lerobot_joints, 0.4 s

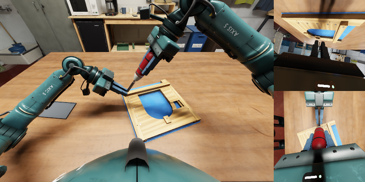R joints 88 31 -60 101 -77 90 -30, 430 -26 233, 0 50 -87, 97 20 11, 34. L joints 47 39 -39 111 -85 76 -36, 429 55 114, 0 -79 -62, 100 0 0, 9. Torso joints 253. Base. Head 0 44. Camera 112 0 425, 72 0 -69, 0 -100 0
{"right_j1.pos": 88.0, "right_j2.pos": 30.8, "right_j3.pos": -60.2, "right_j4.pos": 101.4, "right_j5.pos": -76.7, "right_j6.pos": 90.1, "right_j7.pos": -29.6, "right_grip.pos": 31, "left_j1.pos": 46.7, "left_j2.pos": 38.9, "left_j3.pos": -38.5, "left_j4.pos": 110.6, "left_j5.pos": -84.9, "left_j6.pos": 75.8, "left_j7.pos": -35.8, "left_grip.pos": 9, "t1.pos": 253.2, "forward.pos": 0.0, "left.pos": 0.0, "turn_left.pos": 0.0, "pan.pos": 0.1, "tilt.pos": 44.0}

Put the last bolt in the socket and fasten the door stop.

{"right_j1.pos": 89.1, "right_j2.pos": 32.0, "right_j3.pos": -59.7, "right_j4.pos": 102.3, "right_j5.pos": -75.4, "right_j6.pos": 92.4, "right_j7.pos": -29.4, "right_grip.pos": 0, "left_j1.pos": 47.5, "left_j2.pos": 41.9, "left_j3.pos": -36.8, "left_j4.pos": 111.5, "left_j5.pos": -82.3, "left_j6.pos": 78.1, "left_j7.pos": -36.0, "left_grip.pos": 9, "t1.pos": 253.4, "forward.pos": 0.0, "left.pos": 0.0, "turn_left.pos": 0.0, "pan.pos": 0.1, "tilt.pos": 44.0}
